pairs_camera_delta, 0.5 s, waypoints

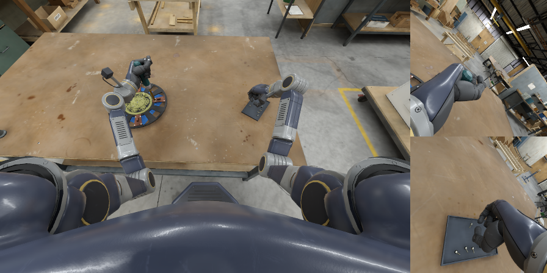R 252 -175 717, 0 44 90, -48 -79 39, 0, tips 18 36 107, 19 59 108, 6 43 74, -10 40 65, -21 39 60. L -208 -306 571, 86 -44 25, 51 80 -32, 0, tips 34 -65 102, 21 -41 66, 5 -39 66, -9 -34 62, -22 -32 59. Base. Head 0 64. Camera 1350, 0 -44 -90

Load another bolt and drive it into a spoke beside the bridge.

R: position x=+0 y=+0 z=+0 rotation rx=+0.2 ry=+0.1 rz=+0.0 grip=-1 index index_x=+1 index_y=+0 index_z=+1 middle middle_x=+0 middle_y=+0 middle_z=+0 ring ring_x=+0 ring_y=+0 ring_z=+0 little little_x=+0 little_y=+0 little_z=+0 | L: position x=+0 y=+4 z=+6 rotation rx=-0.2 ry=-0.2 rz=+0.1 thumb thumb_x=-1 thumb_y=-1 thumb_z=-2 index index_x=+1 index_y=-6 index_z=-10 middle middle_x=-1 middle_y=-6 middle_z=-10 ring ring_x=-2 ring_y=-11 ring_z=-7 little little_x=-1 little_y=-10 little_z=-10 | base forward=+0 left=+0 turn_left=+0.0 | head pan=-0.1 tilt=-0.1
